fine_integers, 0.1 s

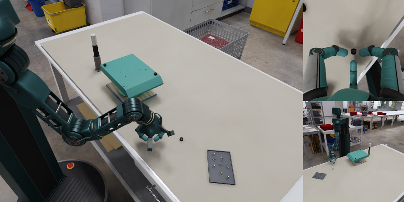R 483 183 18, 0 0 -100, -64 -77 0, 31, tips 0 -24 137, 21 12 136, -20 12 137. Base. Camera 717 -390 813, -28 69 -67, 93 38 1
48258,18294,1805,-29525,10685,72,3093,0,-2407,13652,2070,1195,13627,-2020,1166,13665,0,0,0

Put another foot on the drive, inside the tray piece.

48263,18292,1704,-29529,10680,66,3079,0,-2397,13649,2036,1233,13634,-2057,1195,13675,2,0,-2
